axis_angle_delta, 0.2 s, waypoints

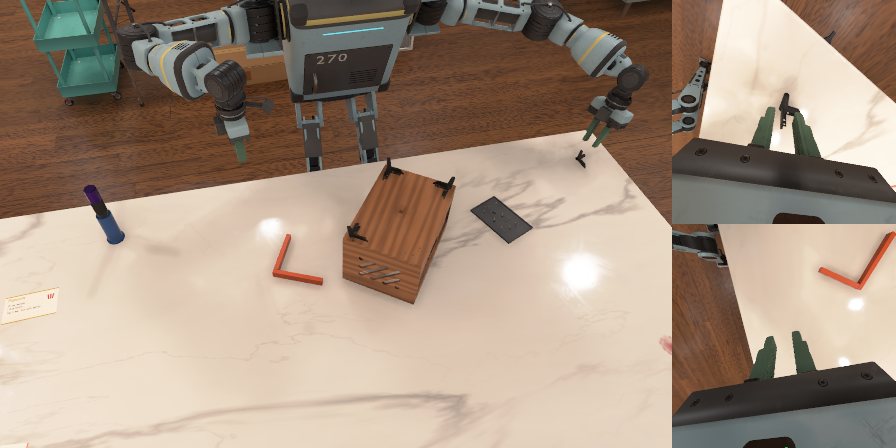R 440 -352 240, 0 0 -100, 99 15 0, 23. L 409 702 65, 10 -27 -96, 94 35 0, 26. Base. Camera 1421 -304 1082, -63 13 -76, 20 98 -1

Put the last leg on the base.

right position: 0.1 0.0 -0.1; rotation: -0.99 -0.04 -0.15 0.8
left position: 0.0 0.2 -1.0; rotation: 0.73 -0.03 0.68 0.4
base: 0.0 0.0 0.0
